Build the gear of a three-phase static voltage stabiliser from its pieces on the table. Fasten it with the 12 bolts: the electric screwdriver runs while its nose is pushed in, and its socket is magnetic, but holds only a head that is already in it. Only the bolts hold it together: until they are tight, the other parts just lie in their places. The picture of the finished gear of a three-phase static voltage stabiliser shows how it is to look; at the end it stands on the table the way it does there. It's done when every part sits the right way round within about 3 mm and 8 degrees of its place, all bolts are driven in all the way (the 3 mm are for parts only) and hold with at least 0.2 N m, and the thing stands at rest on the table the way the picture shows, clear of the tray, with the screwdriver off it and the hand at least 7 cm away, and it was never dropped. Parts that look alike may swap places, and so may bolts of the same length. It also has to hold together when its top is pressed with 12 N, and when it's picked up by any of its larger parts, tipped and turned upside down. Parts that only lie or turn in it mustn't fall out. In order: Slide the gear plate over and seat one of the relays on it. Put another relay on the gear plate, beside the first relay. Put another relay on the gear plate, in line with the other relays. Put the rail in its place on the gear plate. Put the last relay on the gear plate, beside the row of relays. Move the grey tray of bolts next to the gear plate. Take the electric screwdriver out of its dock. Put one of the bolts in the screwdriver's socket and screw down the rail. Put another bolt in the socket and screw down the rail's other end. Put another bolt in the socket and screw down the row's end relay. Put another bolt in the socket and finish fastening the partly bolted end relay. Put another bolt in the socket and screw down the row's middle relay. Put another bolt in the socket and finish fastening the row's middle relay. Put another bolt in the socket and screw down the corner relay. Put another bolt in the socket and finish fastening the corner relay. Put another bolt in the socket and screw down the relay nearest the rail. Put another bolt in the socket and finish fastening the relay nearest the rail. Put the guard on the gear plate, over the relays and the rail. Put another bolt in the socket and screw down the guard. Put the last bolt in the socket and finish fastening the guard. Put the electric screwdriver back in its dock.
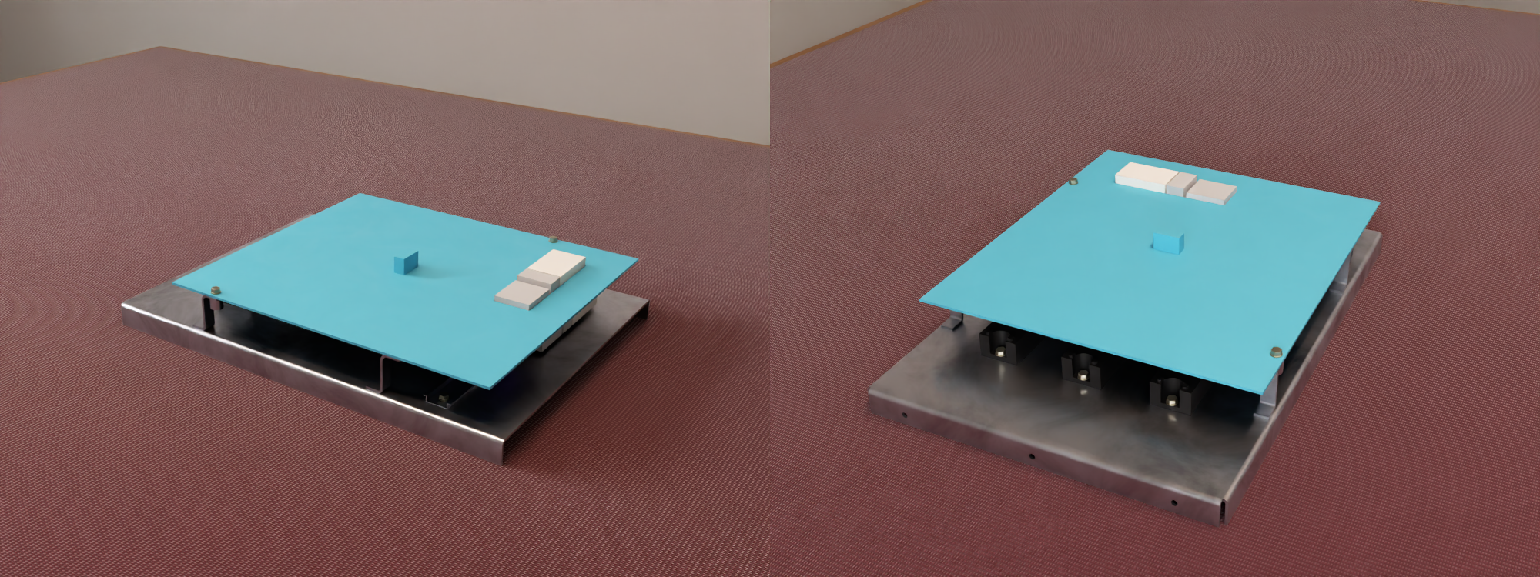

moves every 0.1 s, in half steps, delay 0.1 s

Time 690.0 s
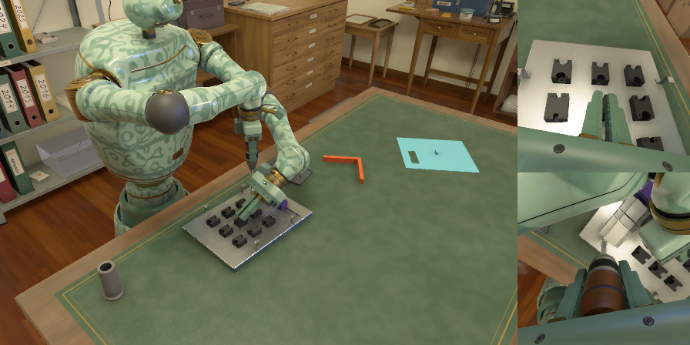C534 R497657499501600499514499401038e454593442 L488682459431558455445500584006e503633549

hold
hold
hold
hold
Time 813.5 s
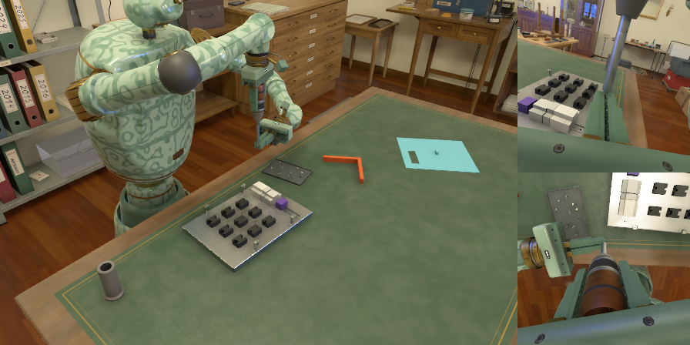C534 R502626516500600499454499411038e459577459 L501658516447510416415500553002e509640630

R500500500500524498500 L502496506517500489500
R498500498500556498500 L500496502506500496500
R498500498500574500500
R498498500498580500500
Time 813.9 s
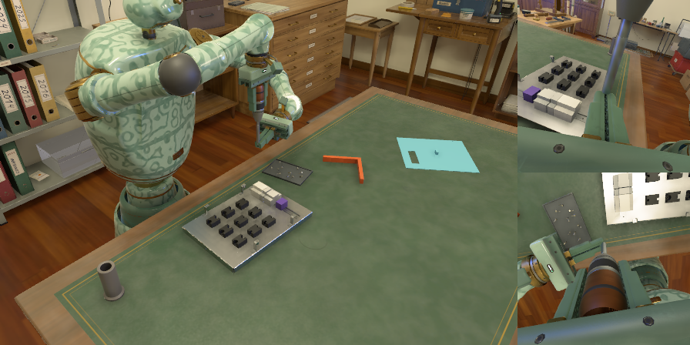C534 R502626516500600500426500433038e459578458 L501658516448519417415499553001e511636631

R498498500498578500500 L500498502
R498498500500578500500
R498498498500578500500
R496500500498576500500
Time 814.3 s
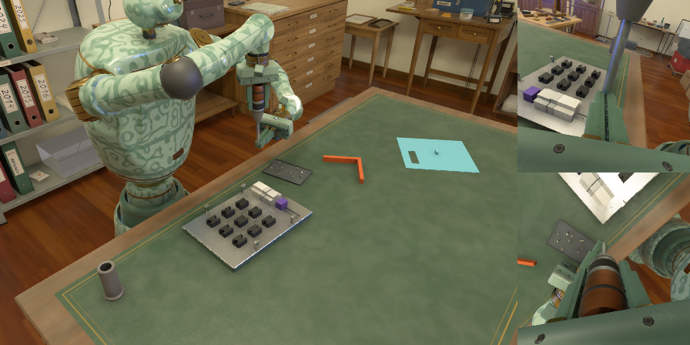C534 R501626516500600500401500487038e460580458 L501658516448519417415499553002e511636631

R496500500498552500500
R498500500500520500500
hold
hold
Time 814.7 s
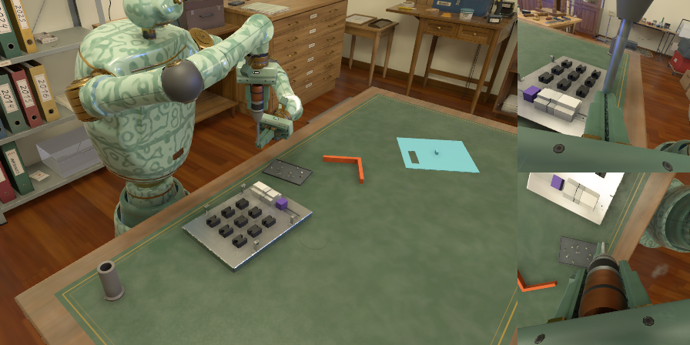C534 R501626516500600500401500511038e460581457 L501658516448519417415499553002e511636631

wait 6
R498498500
R498496500
R498494500
hold
hold
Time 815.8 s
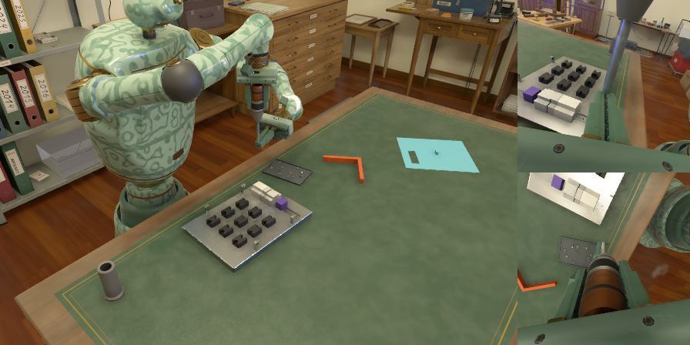C534 R501626516500600500401500511038e460581457 L501657516448519417415500553002e511636631

hold
hold
hold
R498496500498500500500
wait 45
L498500502500500498514
L498500502500500498509
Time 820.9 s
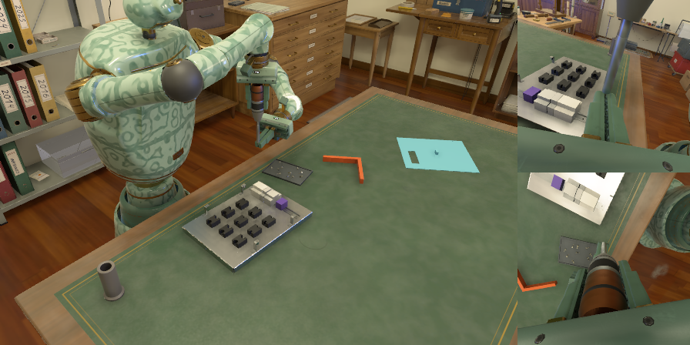C534 R501626516500600500401500511038e460581457 L501658516448519417415500553016e511636631

hold
R498496502
L500500502
L505500508
R498494500 L511502517
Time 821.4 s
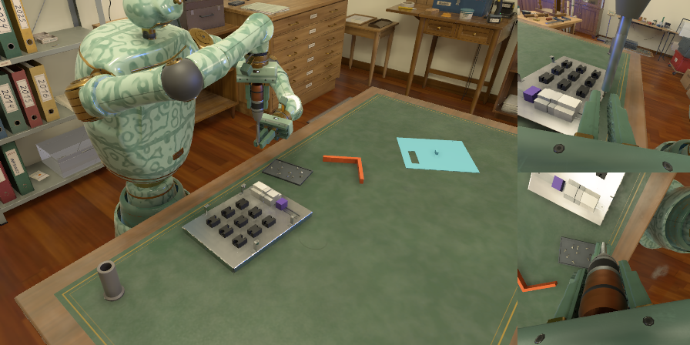C534 R501625516500600499401500511038e460581458 L501658517448519417415500553011e511636632

R498488500 L518508526502500500500
R498480500500498500500 L524512520504502498503
R498478498500488500500 L525512490506502495500
R497484492500474500500 L521514460511502491494
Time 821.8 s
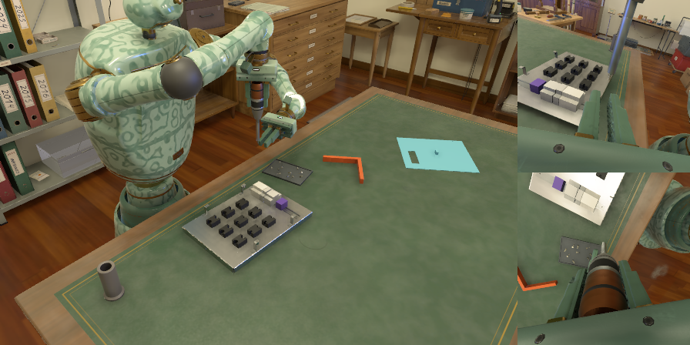C534 R501623516500600499400500509038e459579458 L506660521448521417415500553014e511635631

R493498481500456500500 L517516441515502491500
R490514477500442500500 L513514433515502491500
R492522475500436500500 L507512432513502491500
R492526475500434500500 L503510432511502491500e526486430
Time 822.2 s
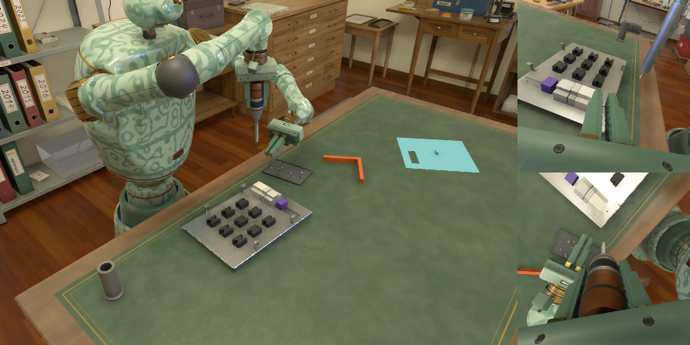C534 R500624512500600499404500472038e457579454 L510664507448533421417500555006e517634617

R492526475500434500500 L497510434511502491500
R492526475500432500500 L493510433511502491500
R492526477500432500500 L491508431511502493500
R494526479500434500500 L491506433509500493500
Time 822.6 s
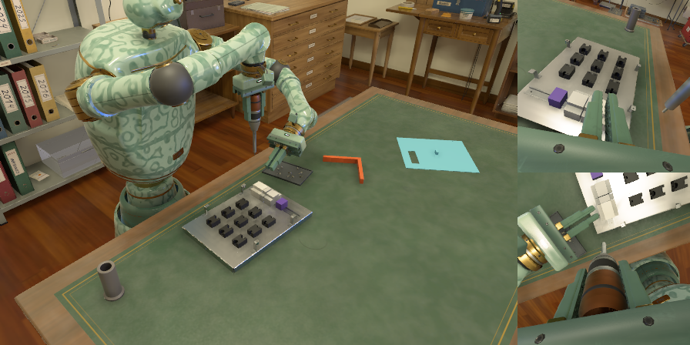C534 R499631506500600500431500428038e455581448 L509666492448542426418500557006e521631600

R494526479500434500500 L489508435509500493500
R494524479500434500500 L485508435508502495500
R494522479500434500500 L481504434508502495500
R494524479500436500500 L481504434508500495500
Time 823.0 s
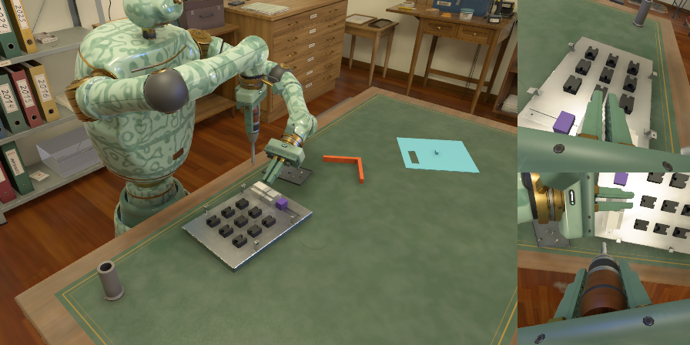C534 R498637502500600500475500403038e453582444 L506668477449549430419500559006e521629584

R495528484500446500500 L481506436506500495500
R495536488500458500500 L481506436506500495500
R496546494500478498500 L483508438506500495500
R498550500 L485510441506502495500
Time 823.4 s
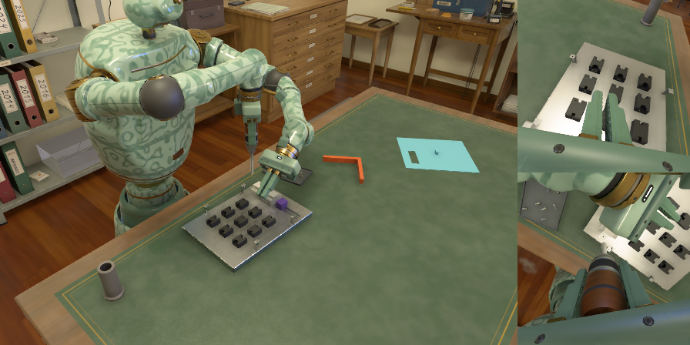C534 R497646498500600500513500401038e452587441 L502670462450555433420499559006e517627568

R500536502500500500500 L487514443504502494500
R500520502 L488522453504500496500
L488534469
L489538483
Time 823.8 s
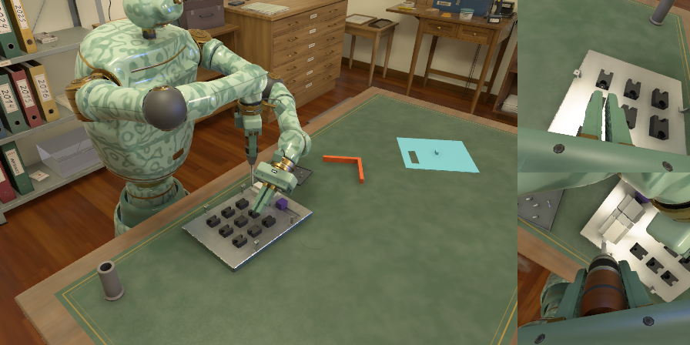C534 R497653498500600500513500401038e453590441 L499674451451559436420499561006e509628555

L493528489
L495516494
L496506498
hold
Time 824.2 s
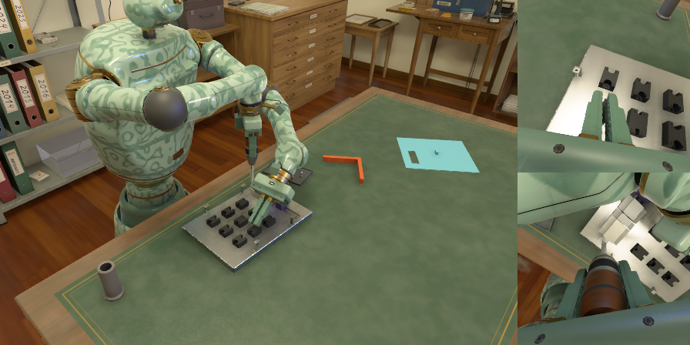C534 R497653498501600500513500401038e453590441 L498680449451559436420499560006e507631552

hold
hold
R498498502500498500500
L500500500
L500504500
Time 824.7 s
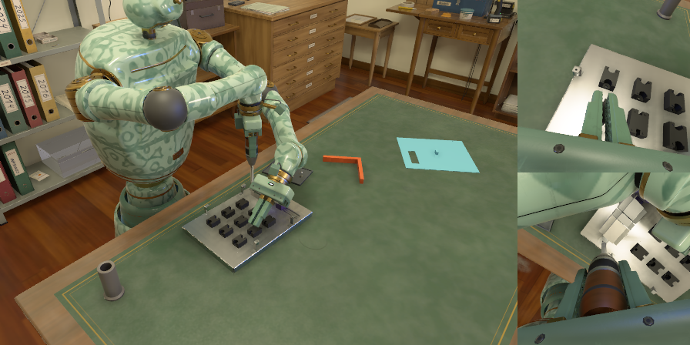C534 R497653499501600500514500401038e453590441 L498680449451559436420499560006e506631552

L498506502
L498506502
L500508502
L498508500
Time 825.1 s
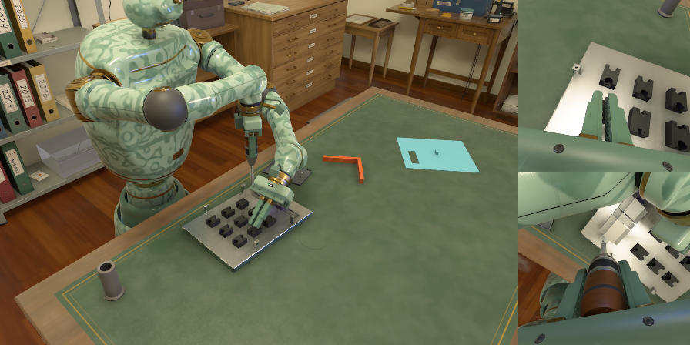C534 R497653499501600500514500401038e453590441 L498682449451559436420499560006e506632552

R500496500 L498504500
hold
L500502500
hold
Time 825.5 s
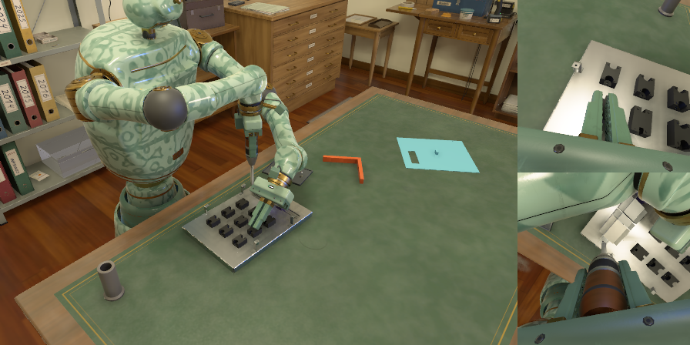C534 R497653499501600500514500401038e453590441 L498682449451558435420500560006e505632552

hold
hold
hold
hold
hold
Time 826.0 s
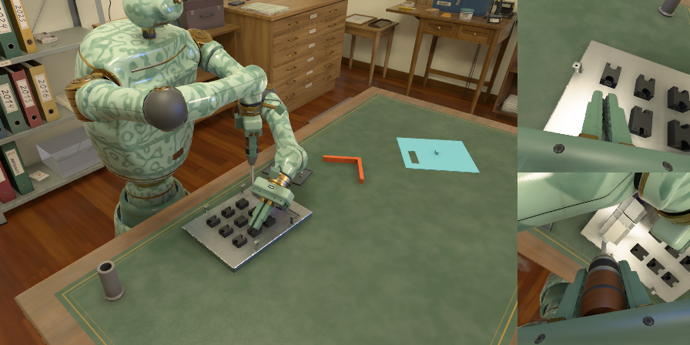C534 R497653499501600500514500401038e453590441 L498682449451558435420500560006e505632552

hold
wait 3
R500500502
R500504502
R500506502
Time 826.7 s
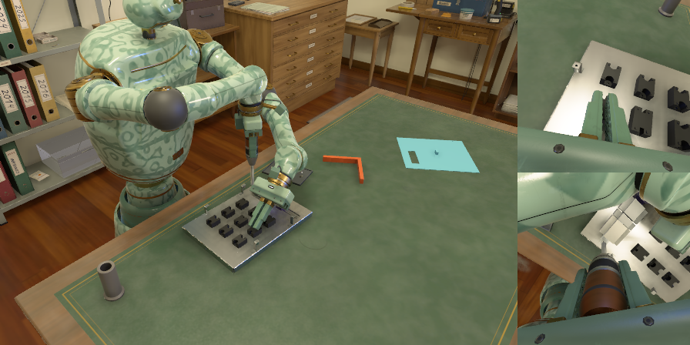C534 R497654499501600500514500401038e453591441 L498682449451558435420500560006e505632552

R500504500
R498504500
R498504500
R498502500
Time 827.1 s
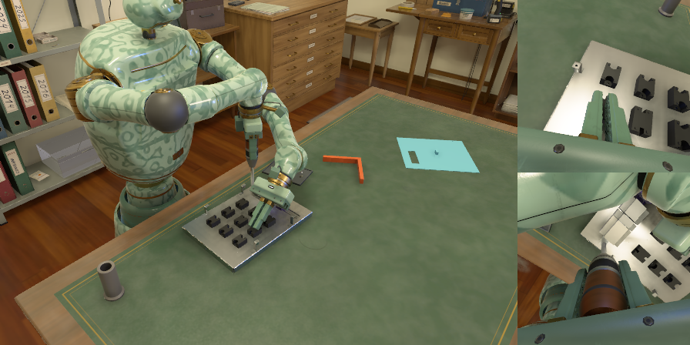C534 R497656499501600500514500401038e453592441 L498682449451558435420500560006e505632552

R498502500
R498504500
R500506502
R500498500 L500498500500500500500
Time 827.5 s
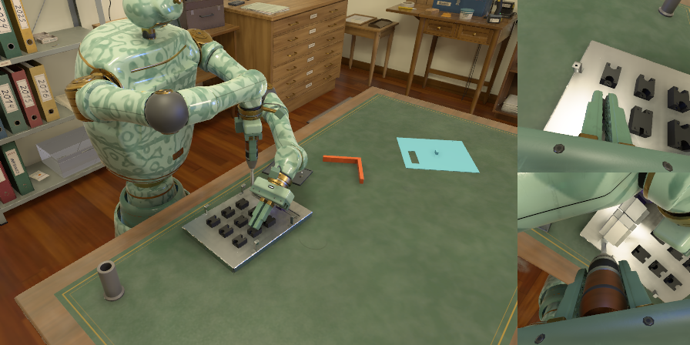C534 R497657499501600500514500401038e453592441 L498682449451558435420500560006e505632552

hold
hold
R498496502
hold
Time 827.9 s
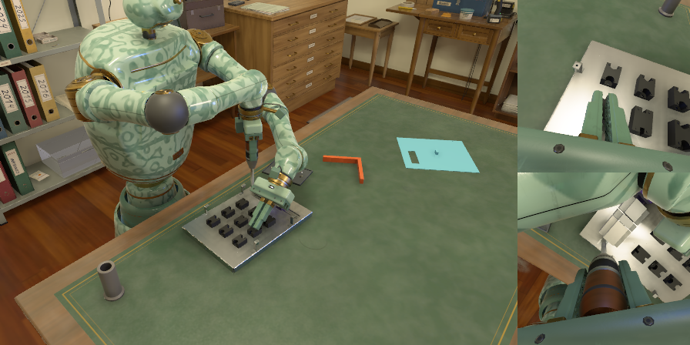C534 R497656499501600500514500401038e453592441 L498682449451558435420499560006e505632552

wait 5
R500498500
R500500502
R500500504
R498500504
R496500504
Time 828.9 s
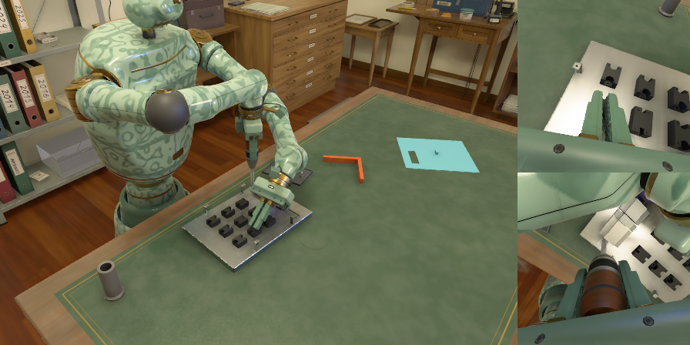C534 R497657499500600500514500401038e454592442 L498682449451558435420500560006e505632552

R494496502
R494496500
R496496498
hold
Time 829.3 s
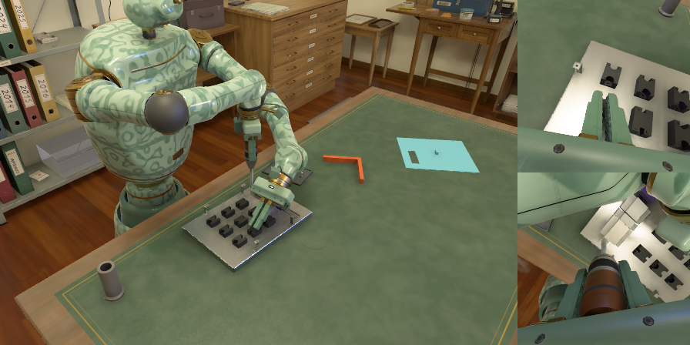C534 R496657499501600500514500401038e453592441 L498682449451558435420500560006e505632552

R500496498
R502496500
hold
hold
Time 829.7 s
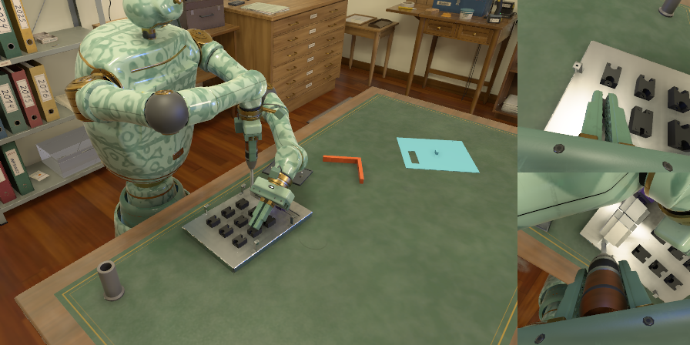C534 R497657499500600500514500401038e453592441 L498682449451558435420500560006e505632552

R498500502
R498506502
R498508502
R500508502
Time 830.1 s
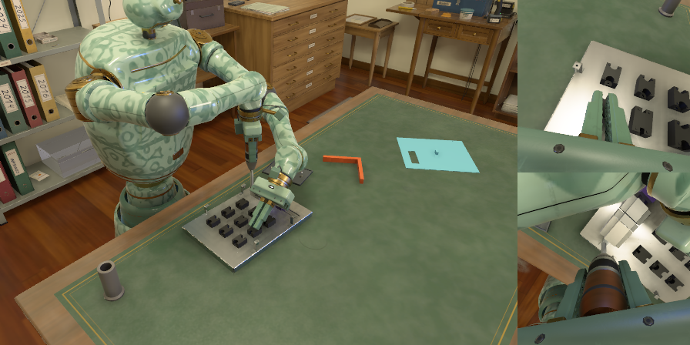C534 R497658499501600500514500401038e453593441 L498682449451558435420500560006e505632552

R500508502
R498494500
hold
hold
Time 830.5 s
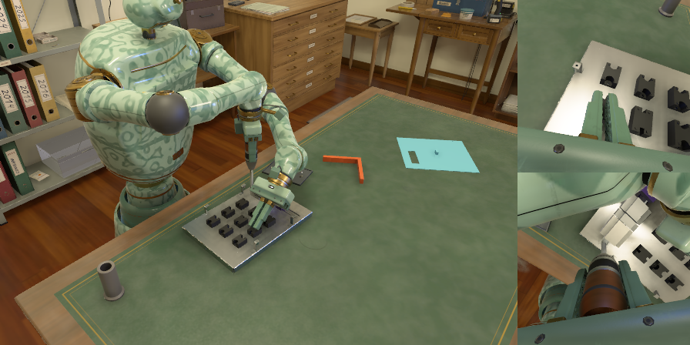C534 R496658499501600500514500401038e453593441 L498682449451558435420499560006e505632552

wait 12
R500496502
hold
R502496502
R502496502
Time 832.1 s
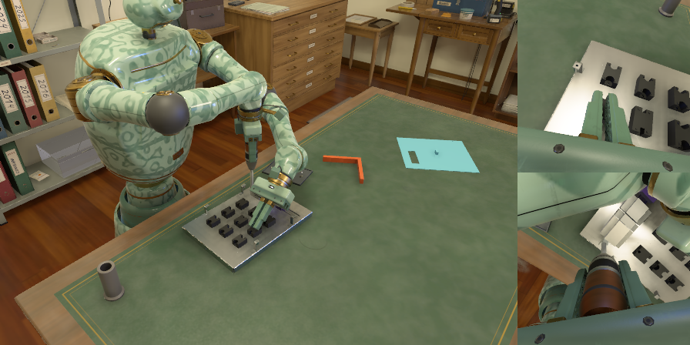C534 R497658499501600500514500401038e454593441 L498682449451558435420499560006e505632552

hold
R500498502
hold
hold
hold
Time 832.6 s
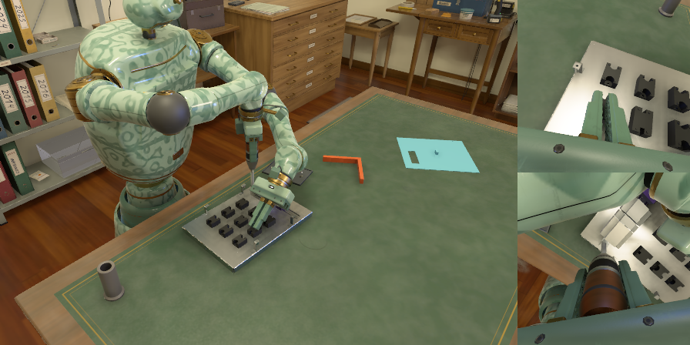C534 R497658499500600500514500401038e454593442 L498682449451558435420500560006e505632552

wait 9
R500500500
R500504500
R500506502
R498506502
R498506502
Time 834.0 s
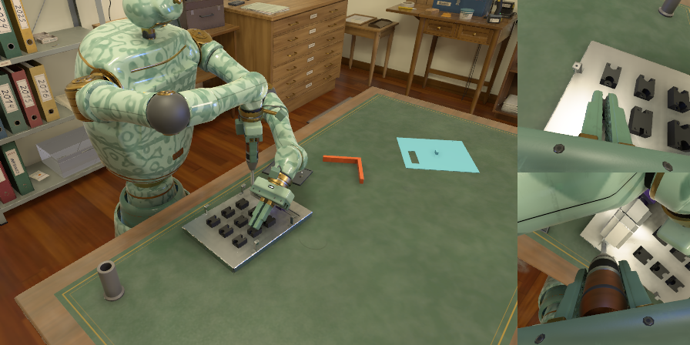C534 R497658499500600500514500401038e454593442 L498682449451558435420500560006e505632552

hold
hold
R500506500
hold
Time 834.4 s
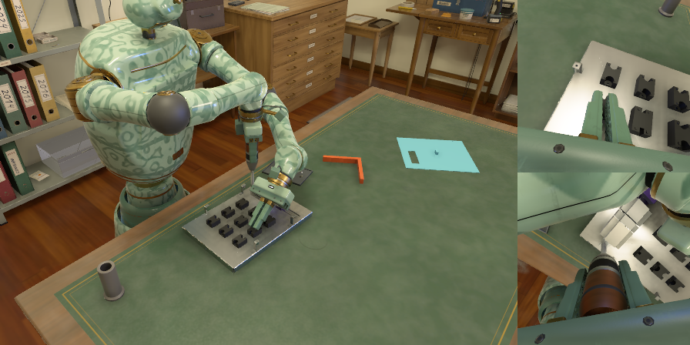C534 R497659499500600500514500401038e454593442 L498682449451558435420500560006e505632552

hold
hold
R500506502
hold
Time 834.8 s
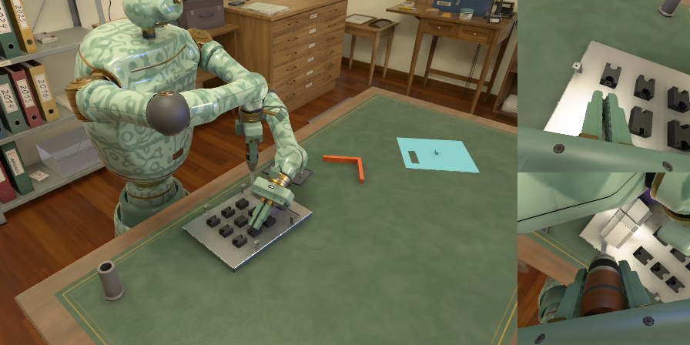C534 R497659499500600500514500401038e454593442 L498682449451558435420500560006e505632552

hold
hold
R498506500
hold
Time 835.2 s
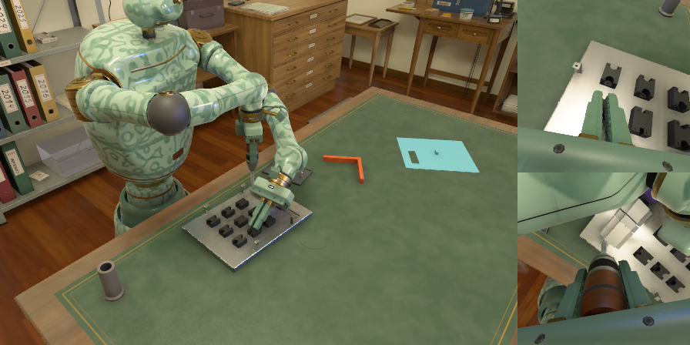C534 R497659499500600500514500401038e454593442 L498682449451558435420500560006e505632552

hold
hold
hold
hold
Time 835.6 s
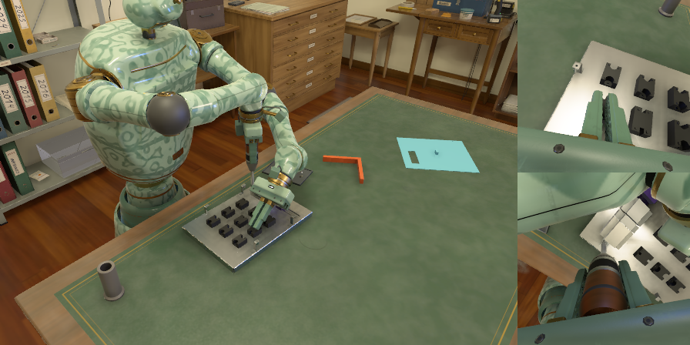C534 R497659499501600500514500401038e454594442 L498682449451558435420500560006e505632552

hold
R500506502 L500502500
L500506500
L498510500
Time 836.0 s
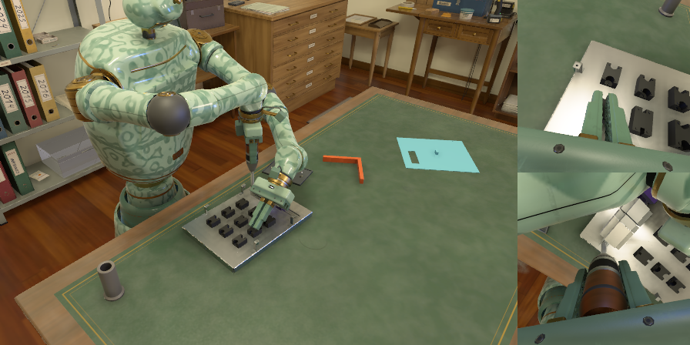C534 R497659499500600500514499401038e454594442 L498682449451558435420500560006e505632551

hold
R500506500 L500512502
R500508500
L500510502
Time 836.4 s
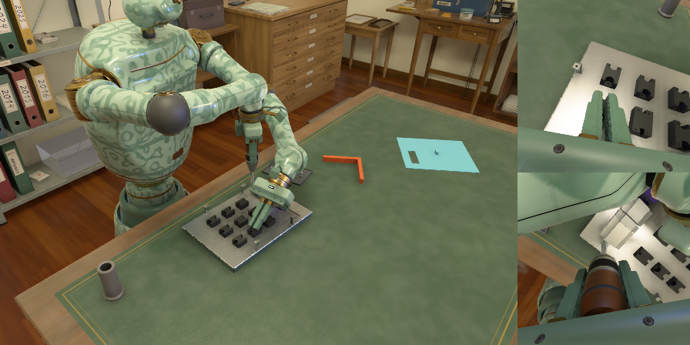C534 R497659499501600499514499401038e454594442 L498682449451558435420500560006e505633551

hold
hold
hold
R500506500
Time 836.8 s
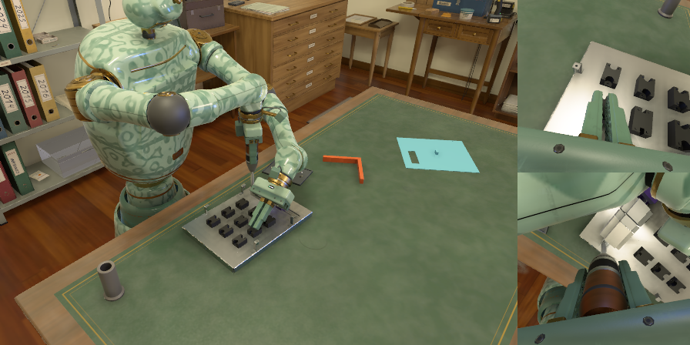C534 R497660499501600500514499401038e454594442 L498682449451558435420500560006e505633552

hold
hold
hold
R500508500
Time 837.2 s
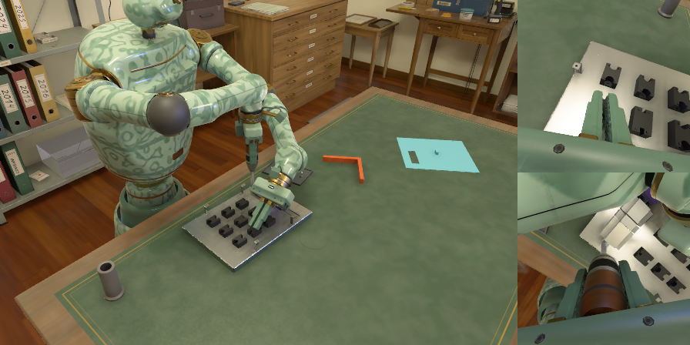C534 R497660499501600500514500401038e454594442 L498682449451558435420500560006e505633552

hold
R500506500
hold
L500512500
hold
R500508500 L500510502
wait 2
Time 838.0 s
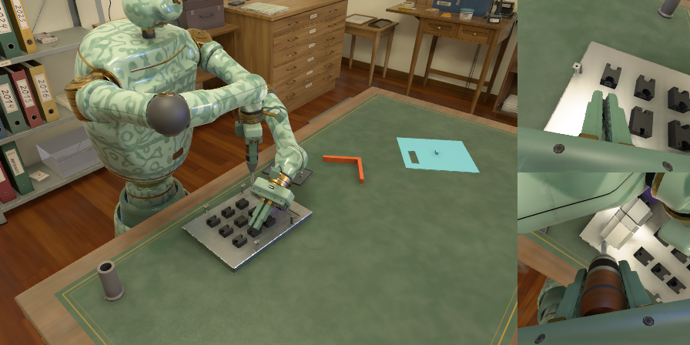C534 R497660499501600500514500401038e454594442 L498682449451558435420500560006e505633552

hold
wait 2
Re500494502 Le492512497
hold
hold
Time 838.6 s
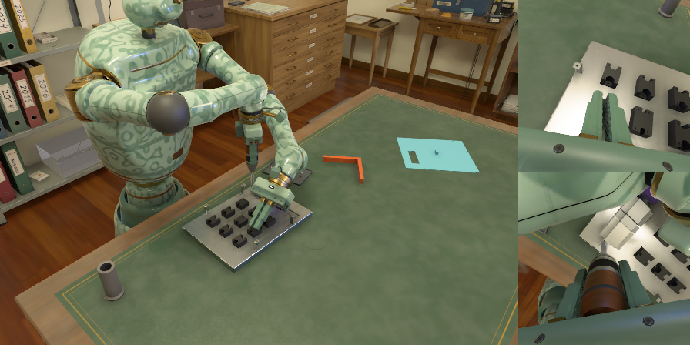C534 R497660499501600500514500401038e454593442 L498682449451558435420500560006e504634552

hold
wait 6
R500506500
R500498500
R500488500
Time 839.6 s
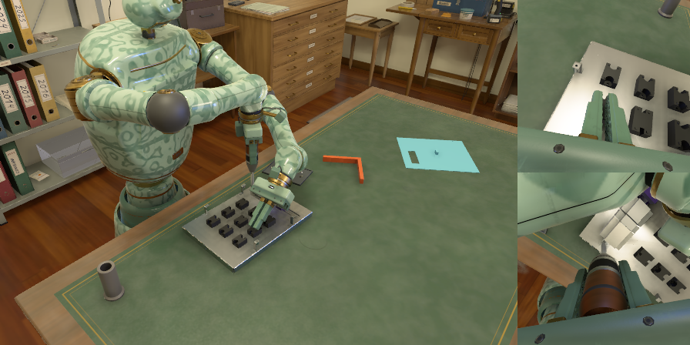C534 R497660499501600500514500401038e454592442 L498682449451558435420500560006e504634552

R500472502
R498454504
R498446502
R498448500
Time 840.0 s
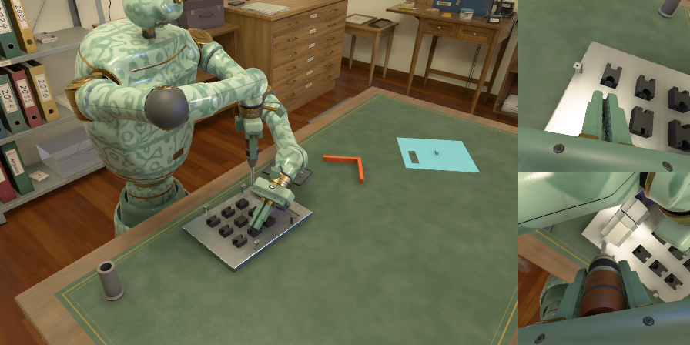C534 R497653500501600500514500401038e453588442 L498682449451558435420500560006e505634552

R500460498 L502502504
R500474498 L503490508
R500486500 L511470517
L518456530
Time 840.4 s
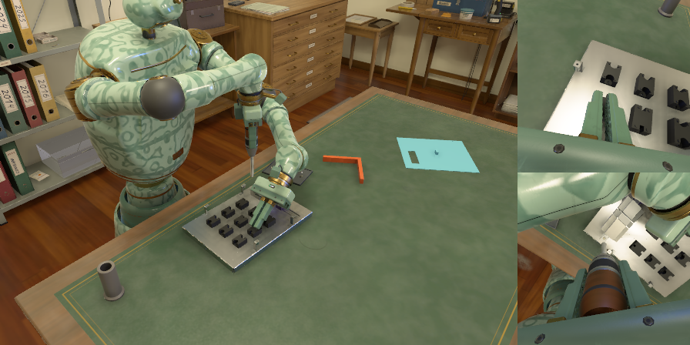C534 R497645499501600500514500401038e452584442 L499681450451558435420500560006e507632555

L528456546502500500500
L537462559504498500500
L534472573514490503500
L528480580526480506500
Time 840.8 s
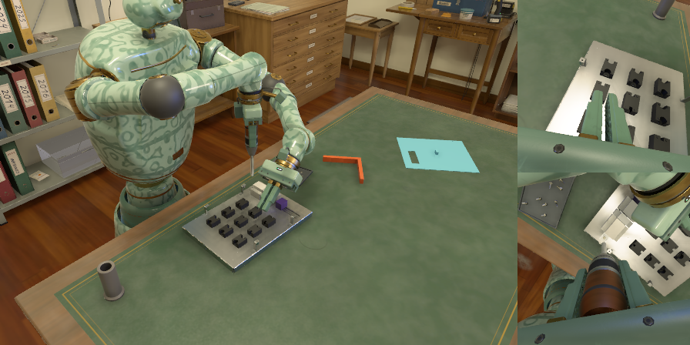C534 R497645499501600500514500401038e452584442 L506672461453560436419498558006e517627568

L527488582537472509500
L527498582547464512503
L525506584551460510500
L523510584550458508500
